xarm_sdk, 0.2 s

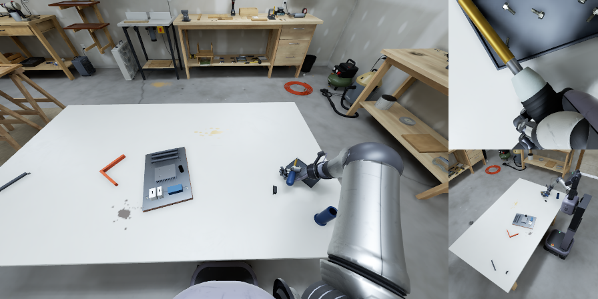R 533 -278 817, 55 83 -12, -22 1 -97, 0, tips 14 56 98, 18 60 104, 4 32 102, -11 46 101. Base. Head 0 50. Camera 129 -3 1428, 65 0 -76, 0 -100 0
arm.set_servo_cartesian([533.4, -277.7, 816.9, -96.9, 11.0, -34.9])
arm.set_gripper_position(0)
arm.move_thumb(14.3, 56.0, 97.8)
arm.move_index(17.7, 60.5, 104.3)
arm.move_middle(4.2, 32.2, 102.0)
arm.move_ring(-10.7, 45.5, 101.1)
base.move(0.0, 0.0, 0.0)
head.move(-0.1, 49.6)

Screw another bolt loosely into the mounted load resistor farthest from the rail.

arm.set_servo_cartesian([531.1, -276.6, 809.4, -108.3, 10.7, -33.1])
arm.move_thumb(16.3, 67.9, 89.9)
arm.move_index(17.2, 52.5, 102.6)
arm.move_middle(5.2, 28.2, 99.0)
arm.move_ring(-9.7, 43.8, 100.3)
base.move(0.0, -0.2, 0.0)
